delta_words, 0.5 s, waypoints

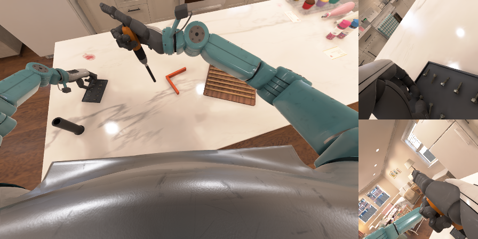R -173 212 281, -76 0 -65, -65 0 76, 0, tips 67 94 79, 22 42 70, 5 35 60. L -481 551 431, 3 100 6, -42 6 -90, 2, tips 18 -34 106, 18 -60 108, 6 -44 74. Base. Head -4 68. Camera 550, 0 93 38, 100 0 0

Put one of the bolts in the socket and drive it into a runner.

R right 0 tipaway 0t497502500i500502495m500504496 L down 3 tipaway 0 open 1t500500501i500500500m500500500 B500500500
